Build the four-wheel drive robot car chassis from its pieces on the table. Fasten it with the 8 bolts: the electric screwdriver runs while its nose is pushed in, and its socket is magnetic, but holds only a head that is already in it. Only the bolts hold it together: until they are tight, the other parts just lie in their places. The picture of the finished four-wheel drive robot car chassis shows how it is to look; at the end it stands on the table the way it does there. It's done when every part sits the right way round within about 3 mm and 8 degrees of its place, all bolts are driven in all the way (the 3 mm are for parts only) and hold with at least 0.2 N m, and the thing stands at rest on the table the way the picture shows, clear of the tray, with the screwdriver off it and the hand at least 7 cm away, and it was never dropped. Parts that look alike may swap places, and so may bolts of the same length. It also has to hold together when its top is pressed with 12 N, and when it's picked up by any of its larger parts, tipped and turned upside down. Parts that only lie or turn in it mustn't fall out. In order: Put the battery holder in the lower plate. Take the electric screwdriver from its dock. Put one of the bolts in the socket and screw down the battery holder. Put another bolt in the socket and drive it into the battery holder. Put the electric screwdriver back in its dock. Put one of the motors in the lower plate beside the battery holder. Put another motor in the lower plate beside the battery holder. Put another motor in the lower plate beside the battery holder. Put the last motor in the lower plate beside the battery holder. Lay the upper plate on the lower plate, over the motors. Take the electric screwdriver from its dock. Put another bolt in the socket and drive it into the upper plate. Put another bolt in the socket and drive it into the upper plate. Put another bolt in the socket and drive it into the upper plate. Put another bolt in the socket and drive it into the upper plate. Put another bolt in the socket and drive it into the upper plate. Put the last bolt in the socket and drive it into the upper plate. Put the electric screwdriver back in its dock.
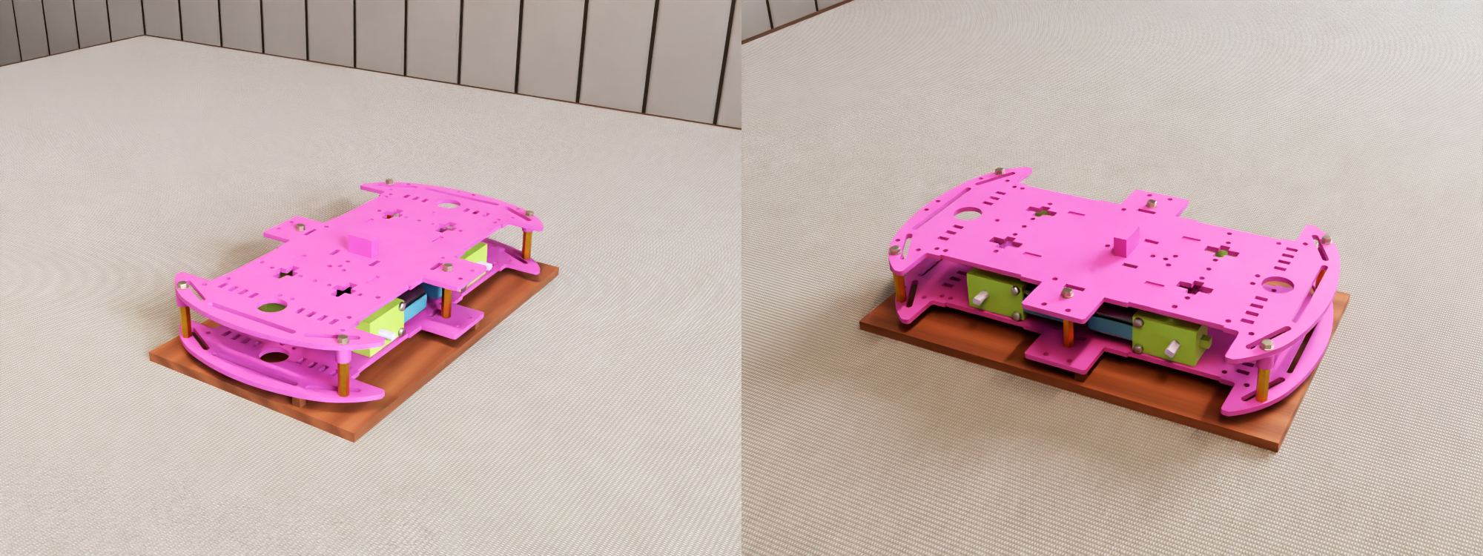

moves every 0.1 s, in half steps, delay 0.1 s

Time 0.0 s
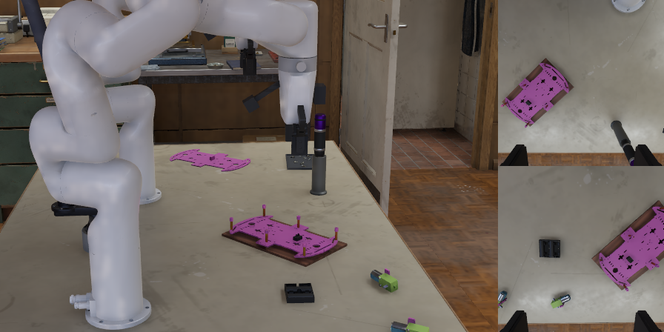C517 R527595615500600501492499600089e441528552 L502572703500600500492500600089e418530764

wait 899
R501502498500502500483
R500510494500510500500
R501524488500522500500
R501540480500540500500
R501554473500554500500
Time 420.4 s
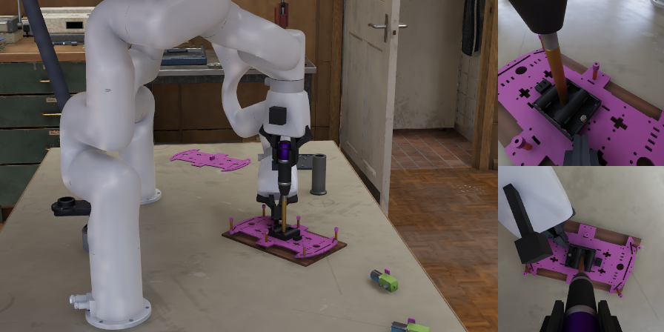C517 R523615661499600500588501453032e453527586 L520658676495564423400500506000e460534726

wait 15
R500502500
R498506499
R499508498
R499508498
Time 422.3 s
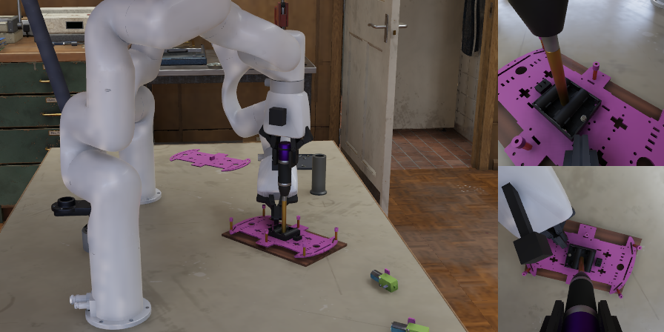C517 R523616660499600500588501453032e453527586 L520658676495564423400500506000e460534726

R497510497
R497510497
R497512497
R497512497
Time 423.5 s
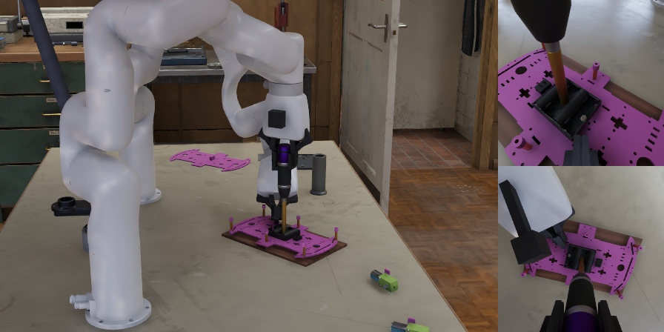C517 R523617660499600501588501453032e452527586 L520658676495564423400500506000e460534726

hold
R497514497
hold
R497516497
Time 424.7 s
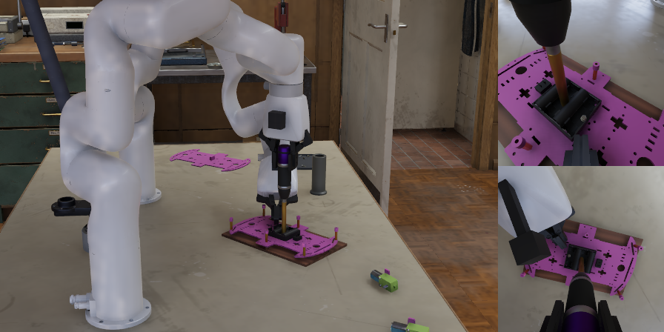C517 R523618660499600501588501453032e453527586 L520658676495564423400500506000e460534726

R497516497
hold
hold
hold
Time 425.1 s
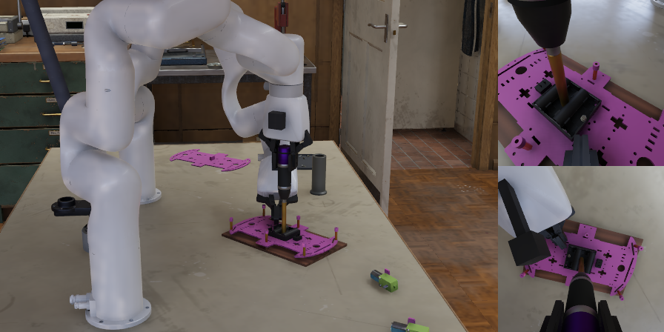C517 R523618660499600500588501453032e453527586 L520658676495564423400500506000e460534726

hold
hold
hold
hold
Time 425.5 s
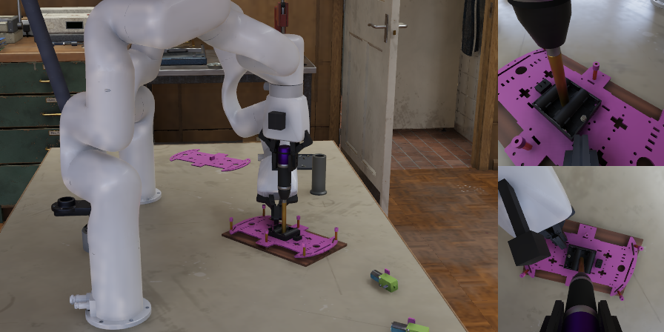C517 R523618660499600500589501454031e453527586 L520658676495564423400500506000e460534726

R497516497
hold
hold
hold
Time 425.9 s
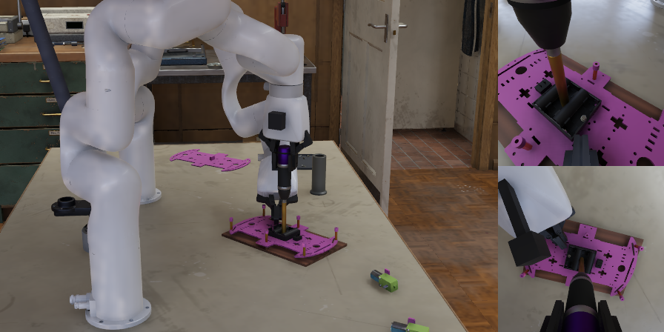C517 R523618660499600500588501453031e453527586 L520658676495564423400500506000e460534726

hold
hold
hold
hold
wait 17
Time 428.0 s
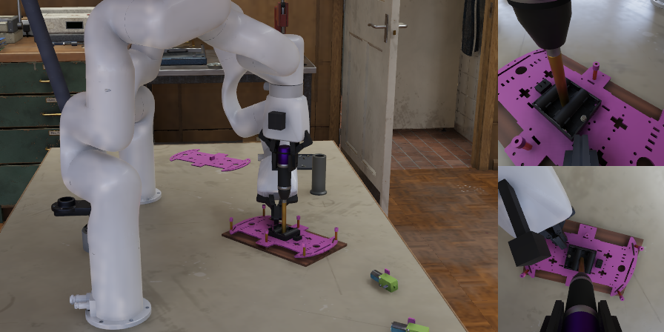C517 R523618660499600500588501453031e453527586 L520658676495564423400500506000e460534726

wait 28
R497510497
R499504498
R500496500
R500492500
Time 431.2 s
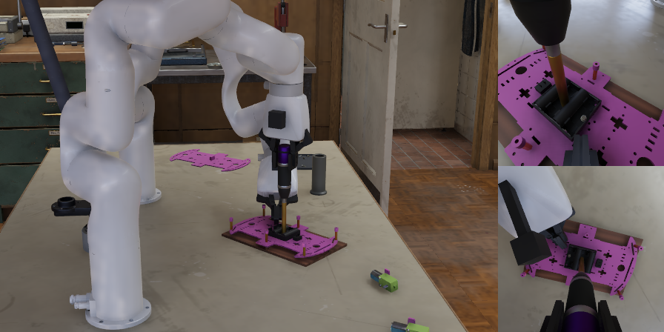C517 R523617660499600500588501453031e453527586 L520658676495564423400500506000e460534726

R500482500
R500466500
R501450502 L500500500
R502444501 L500492500
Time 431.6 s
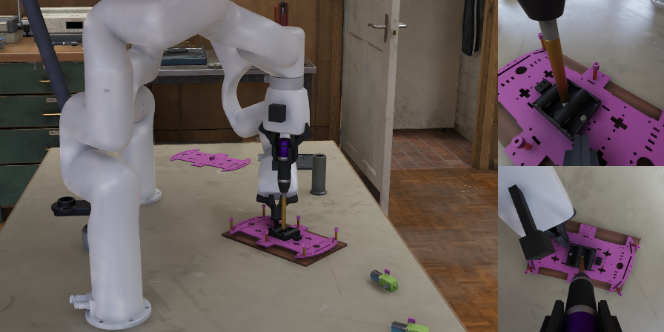C517 R523611660499600501588502453031e452527585 L520658676495564424400500506000e460534726

R500452500 L500484500
R499466502 L502480501
R498488499 L500488500
R502502501502500499500 L501506498
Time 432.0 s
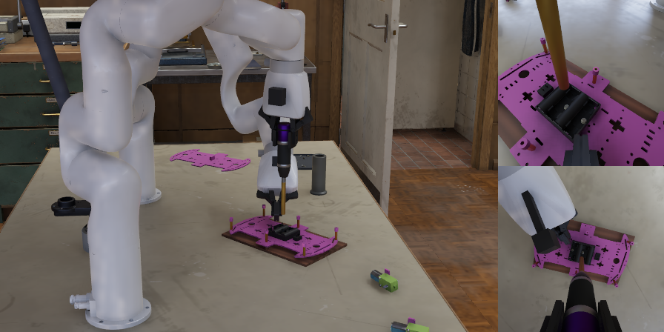C517 R523604661499600501588502453031e451527584 L520655676495564424400500506000e457533727

hold
hold
R502496501500500500500
L499500502
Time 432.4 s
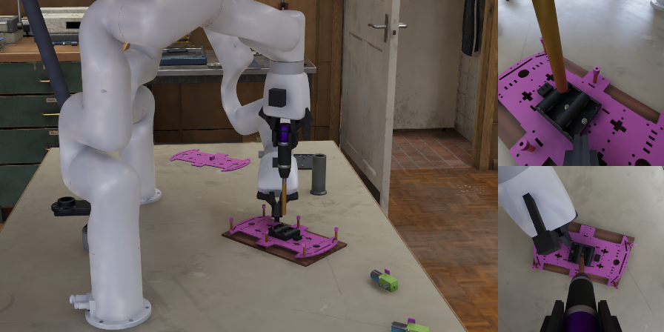C517 R523605661499600501588502453031e451527584 L520656676495564424400500506000e458533727

hold
hold
hold
R500496500 L500498500
R498494499498500499500 L498494499
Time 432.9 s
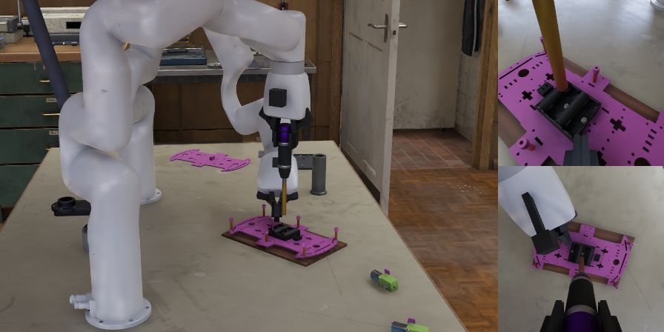C517 R523605660499600501588502453031e451527584 L520656676495564424400500506000e458533727

R499492498496500499500 L498490501
hold
hold
R500498500 L500500500
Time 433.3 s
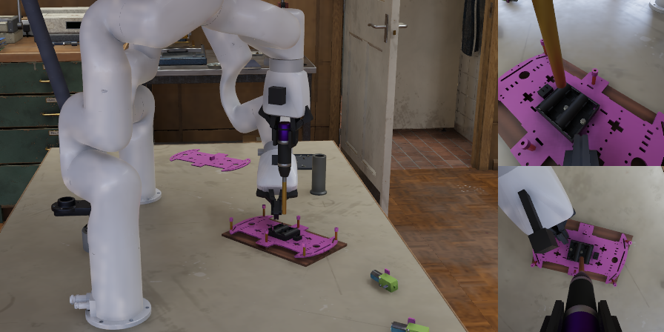C517 R523604660499600499588501453031e451527584 L520654676495564424400500506000e457533727

hold
hold
hold
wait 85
R502498501500504500500 L501494502
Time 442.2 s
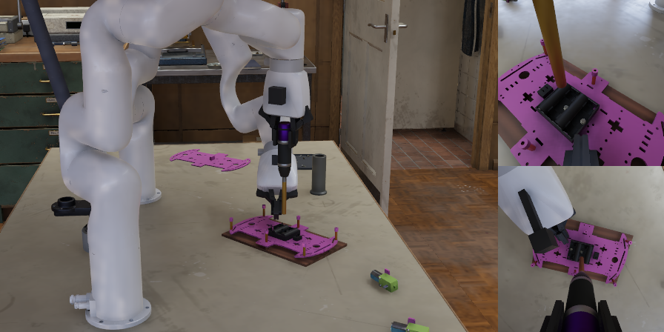C517 R523604660499600499588501453031e451527584 L519654676495564424400500506000e457533727

R501498502500512500500 L502486509
R505498503500528500500 L505470520496500499540
R509496506500544500500 L511450530489500501540
R510496509500554500500 L520432532479498501540
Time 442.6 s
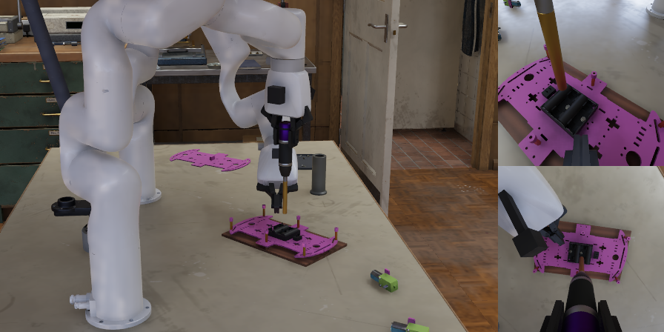C517 R524604661499600500577501436031e452527585 L521648680495562421400500506000e453531730

R512494511500560500500 L528422528465498501540
R512494511501564498500 L535416524454498502540
R512496509501566498500 L538416522450498503539
R510496511500564500500 L536418520450498503500
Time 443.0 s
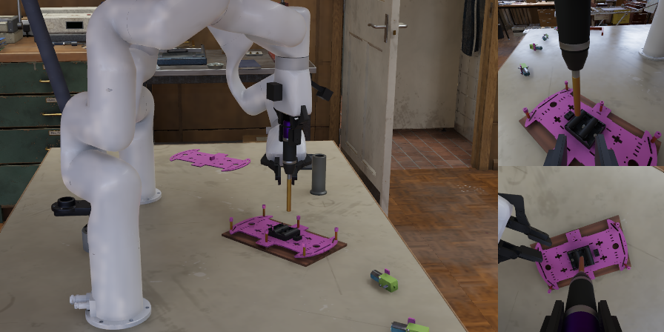C517 R527603664499600500531501405031e454528587 L529628686497531405400500503040e456531735

R512496511500564500500 L538416522450498503500
R512496511501562498500 L533426509456498503500
R512498511500564500500 L525446492465498501500
R512496511502564501500 L512466476475500500500
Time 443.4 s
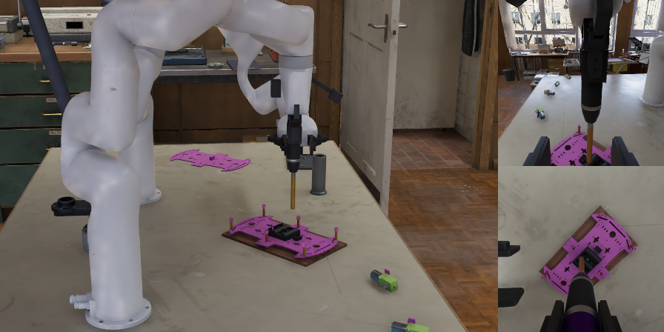C517 R529603666499600501489501401031e456529589 L534615687498505400400500502056e463535738

R510494509500564500500 L504486476
R510496509500566500500 L503496482
R512496511500564500500 L501498490
R512496511500562500500
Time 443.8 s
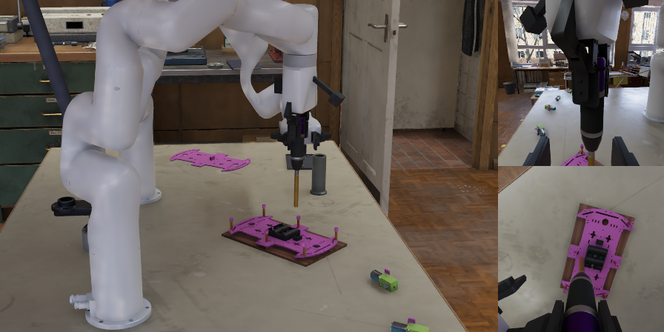C517 R532602668499600501443501418031e458530591 L535613683498500400400500502056e464535737

R509498513502562501500
R510496511502560501500
R511496507500550500500
R507498504500536500500
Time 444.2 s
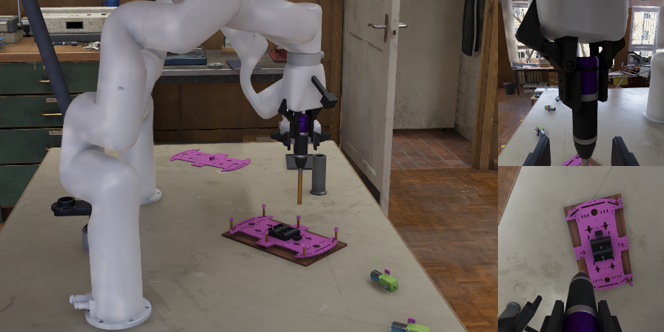C517 R534602670499600502413501450031e460531593 L535613683498500400400500502056e464535737

R503498505500524500500
R503496503501512498500
R502498501500504500500
hold
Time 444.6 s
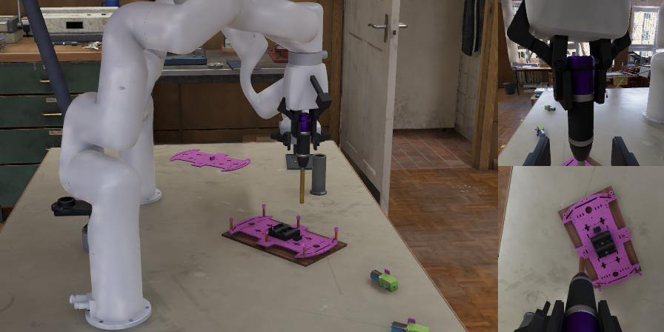C517 R535602671500600502408501461031e460531594 L535613683498500400400500502056e464535737

hold
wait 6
R499498502500502500500
hold
R500498500
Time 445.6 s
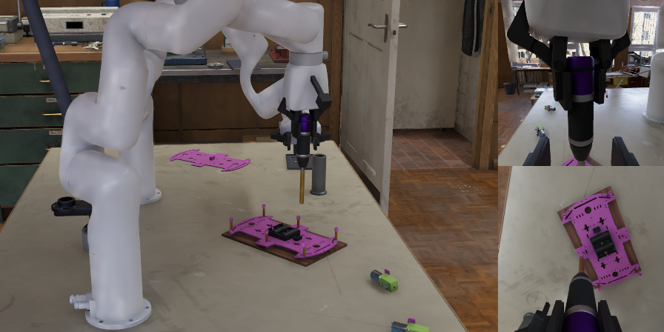C517 R535602671500600502408501462031e460531594 L535613683498500400400500502056e464535737

hold
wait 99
L501500498
L499500487
L501500473502500501500
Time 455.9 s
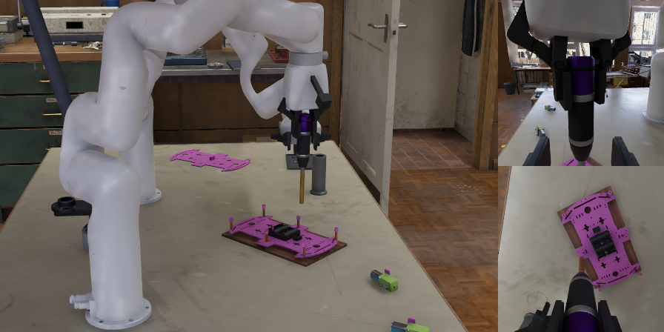C517 R535602671500600502408500462031e460531594 L535613681498500400400500502056e464535737

L501500457
L502498453502500501500
L499500456
L498500467
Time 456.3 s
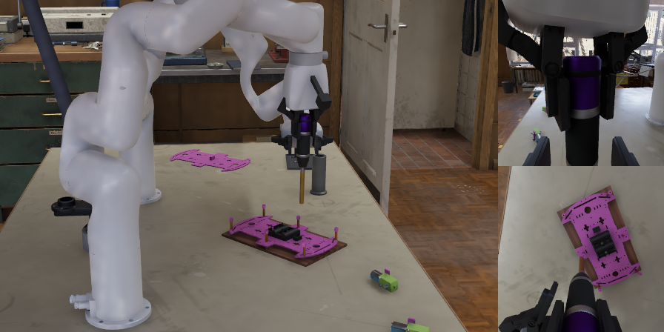C517 R535602671500600502408500462031e460531594 L535612672498501400400500502056e463535735

L498500477
L498498485
hold
hold
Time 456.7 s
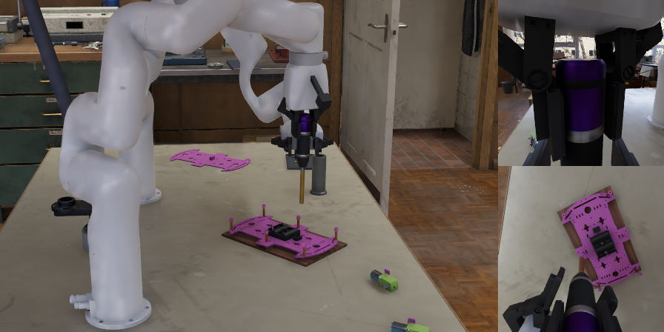C517 R535602671500600502408500462031e460531594 L535612669498501400400500502056e462535734

hold
L500500500501500502463
hold
L500500500500500500500
hold
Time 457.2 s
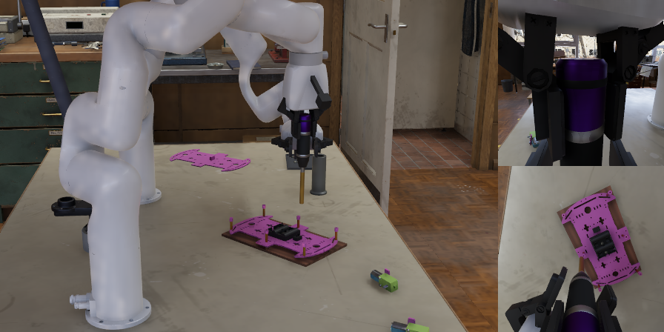C517 R535602671500600502408500462031e460531594 L535612669498502400400499502043e462534734

hold
hold
hold
hold
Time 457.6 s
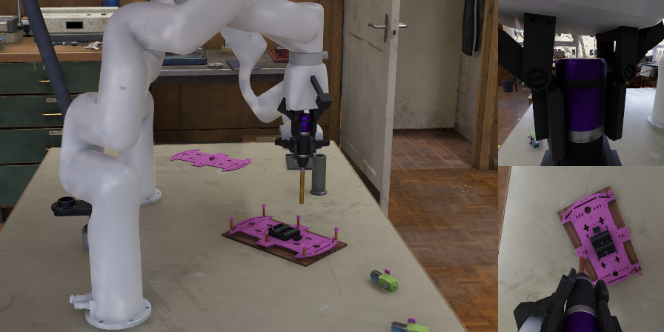C517 R535602671500600502408500462031e460531594 L535613669498502400400499502031e462535734

hold
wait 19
R500500500500500500514
hold
hold
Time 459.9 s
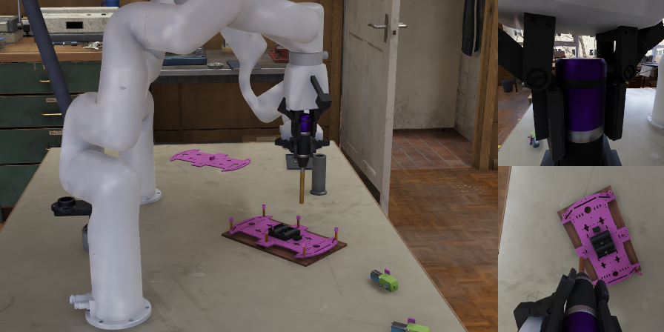C517 R535602671499600502408500462032e460531594 L535613669498502400400499502031e462535734

hold
hold
R498494499
R500482500
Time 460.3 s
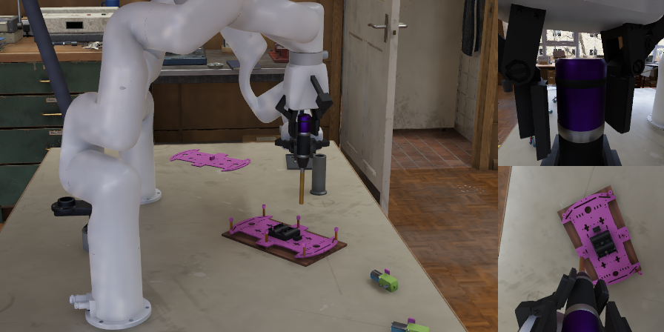C517 R535601671499600502408500462045e460531594 L535613669498502400400499502031e462535734

R502462501
R501446498
R501440498 L502496509
R498446499 L505494522500498500500
